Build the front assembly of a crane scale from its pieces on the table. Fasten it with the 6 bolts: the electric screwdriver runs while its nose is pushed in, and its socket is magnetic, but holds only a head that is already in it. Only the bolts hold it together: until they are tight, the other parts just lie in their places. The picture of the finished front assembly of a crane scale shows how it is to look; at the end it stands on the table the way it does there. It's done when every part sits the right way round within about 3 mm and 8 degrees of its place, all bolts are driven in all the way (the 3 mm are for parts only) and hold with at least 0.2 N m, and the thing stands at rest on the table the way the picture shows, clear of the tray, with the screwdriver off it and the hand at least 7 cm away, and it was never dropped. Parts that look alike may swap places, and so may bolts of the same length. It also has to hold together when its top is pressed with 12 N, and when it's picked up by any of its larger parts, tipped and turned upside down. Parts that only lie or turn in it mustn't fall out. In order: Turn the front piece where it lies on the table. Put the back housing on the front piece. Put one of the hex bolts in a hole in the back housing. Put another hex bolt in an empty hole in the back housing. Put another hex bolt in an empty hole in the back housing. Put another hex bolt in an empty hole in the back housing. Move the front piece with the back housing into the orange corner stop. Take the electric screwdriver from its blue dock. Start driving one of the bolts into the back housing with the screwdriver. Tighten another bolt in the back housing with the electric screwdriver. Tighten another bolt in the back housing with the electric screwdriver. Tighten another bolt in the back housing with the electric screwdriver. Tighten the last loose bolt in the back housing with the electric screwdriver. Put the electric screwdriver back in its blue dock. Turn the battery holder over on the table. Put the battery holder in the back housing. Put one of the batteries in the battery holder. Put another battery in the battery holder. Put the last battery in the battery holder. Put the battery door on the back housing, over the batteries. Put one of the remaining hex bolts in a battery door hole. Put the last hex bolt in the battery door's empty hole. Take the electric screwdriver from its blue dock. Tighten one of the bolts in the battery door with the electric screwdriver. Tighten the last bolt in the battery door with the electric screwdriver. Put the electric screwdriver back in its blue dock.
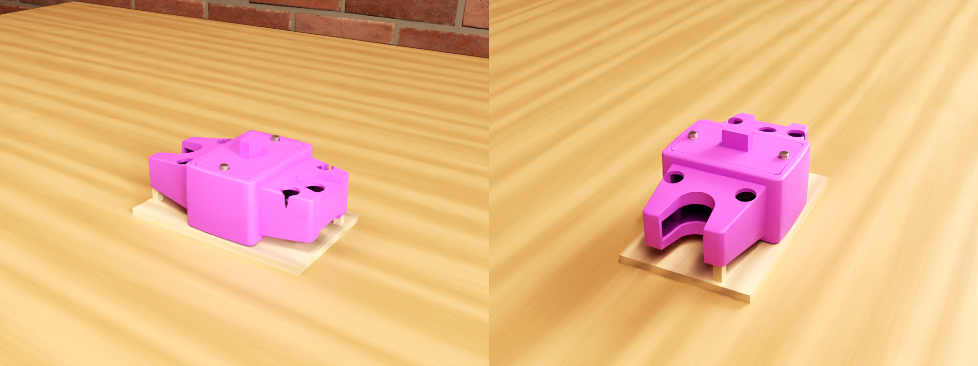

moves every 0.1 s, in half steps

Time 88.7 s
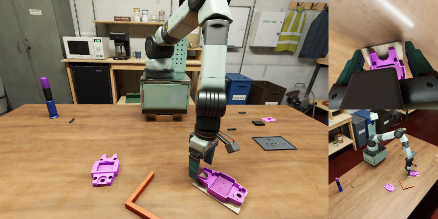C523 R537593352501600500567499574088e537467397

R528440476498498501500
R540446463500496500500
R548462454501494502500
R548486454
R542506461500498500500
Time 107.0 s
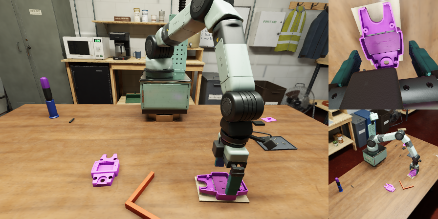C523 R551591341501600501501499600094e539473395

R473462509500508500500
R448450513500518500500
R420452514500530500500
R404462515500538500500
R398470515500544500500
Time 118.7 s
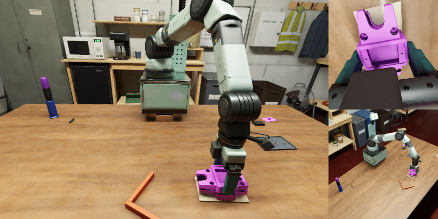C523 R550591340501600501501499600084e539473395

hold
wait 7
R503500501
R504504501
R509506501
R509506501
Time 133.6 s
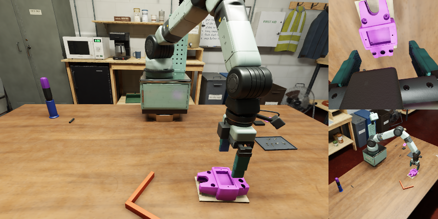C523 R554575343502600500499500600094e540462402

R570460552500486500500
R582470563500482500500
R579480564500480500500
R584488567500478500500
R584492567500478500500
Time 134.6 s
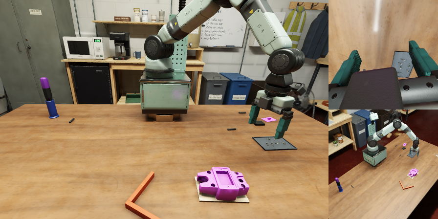C523 R596568376500600500462500592094e558456424

R580506562500476500500
R582506563500476500500
R580508562500478500500
R580514564500478500500
R579518566500480500500
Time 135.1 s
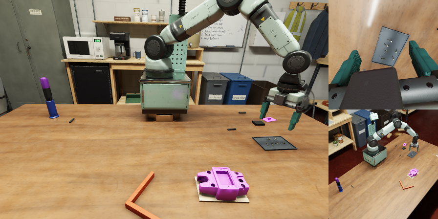C523 R617571393500600500443500582094e568461433

R575528559499482498500
R572536552499484498500
R553544537500490500500
R534544525500494500500
R516530511
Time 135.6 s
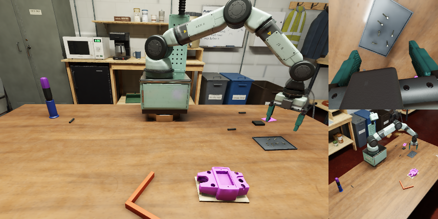C523 R633580405500600500434500575094e577473438

hold
hold
hold
R500500500
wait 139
R488500496500492500460
R466500488500478500460
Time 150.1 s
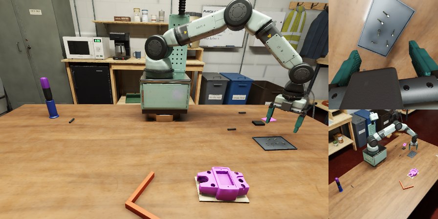C523 R633582405500600500432500573092e577473438

R454512482500460500460
R454534484500442500460
R465550491500434500463
R475556496500434500500
R484554497500444500500
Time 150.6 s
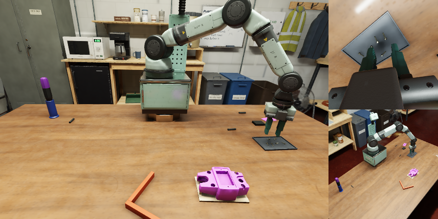C523 R623591402501600500405501531026e573473430

R493548498501464502500
R499532498500482500500
R500516500500494500500
hold
R500500500
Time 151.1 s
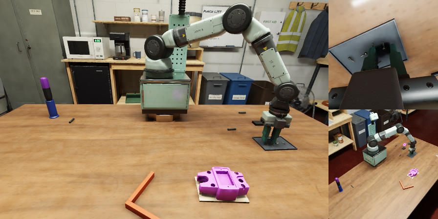C523 R622598401500600500401500514026e574478427

R500498500500500500500
hold
R500500500
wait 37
R501502502500500500485
R502504506
R501506510500502500500
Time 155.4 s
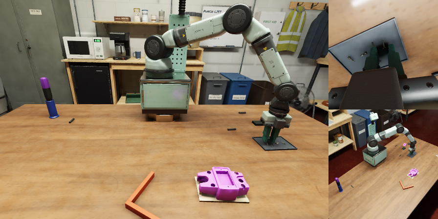C523 R622598402500600500401500514013e574479427

R501506510
R501508510500502500500
R501506508
R500508506
R499508503
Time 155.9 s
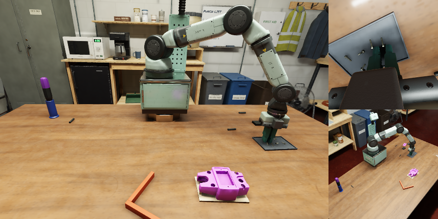C523 R622600404500600500401500515011e575479429

R500508500
R500508500
R500506500
R500506500
R500506500
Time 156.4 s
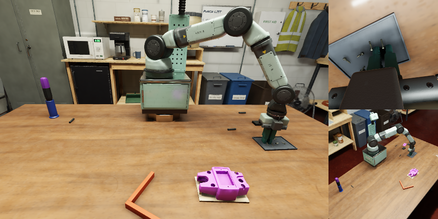C523 R622602404500600500401500516011e575481429

R500500500
hold
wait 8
R500500500500502500489
hold
R500500500500500500500
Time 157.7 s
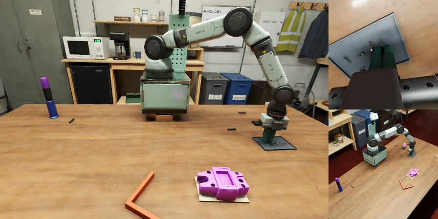C523 R622602404500600500401500516006e575481429

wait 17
R500498500
R492480494502500499500
R481458487504502499500
R463448477512510498500
R443452468522516497500
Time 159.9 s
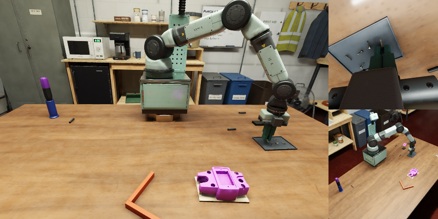C523 R618595402501600504402500519006e571474425

R427456459527522493500
R422460456533524491500
R422466455536526488500
R423470452537528485500
R425474451539532483500
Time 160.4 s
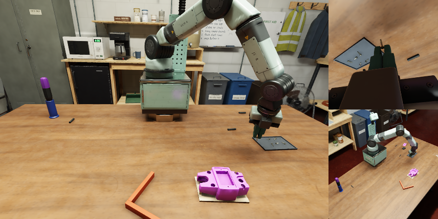C523 R599585390514594530408501540006e547467403

R425478451540532480500
R427482451539532477500
R429482452536532475500
R427482451535534473500
R428482450534534470500
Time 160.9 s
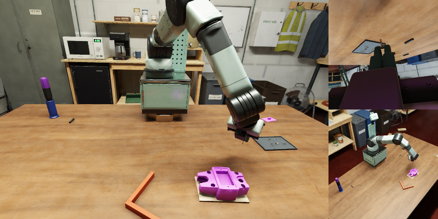C523 R579579377545574551425500566006e516474386

R432484447532532468500
R430488443529532467500
R430490443527530466500
R425492441525530466500
R425494441521528468500
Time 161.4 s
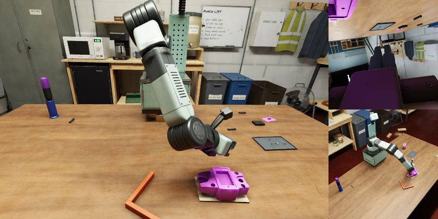C523 R563576364574545549444500583006e488490380

R427498440517526469500
R434504446514524472500
R439512449511520475500
R456524462507514483500
R472532473505510490500
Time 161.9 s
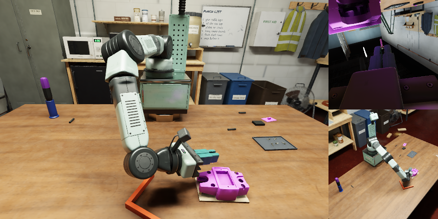C523 R544577348592517535464500593006e473509381

R487530487503506495500
R497526497
R502520499
R502518499
R501512497
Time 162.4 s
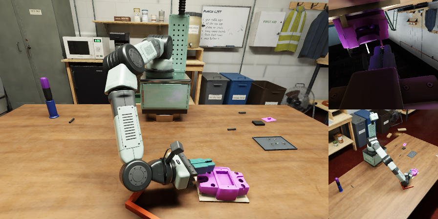C523 R542584346593515533467500594006e473516382

R501510497
hold
hold
R500500500
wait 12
R501502502
R499504503
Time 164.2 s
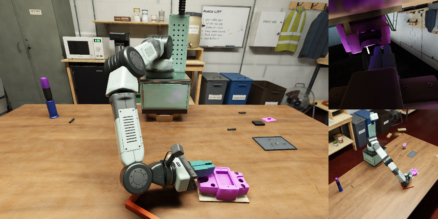C523 R543585346593515533466500594006e474518382

R499506503
R498506501
R499504498
R499504498
hold
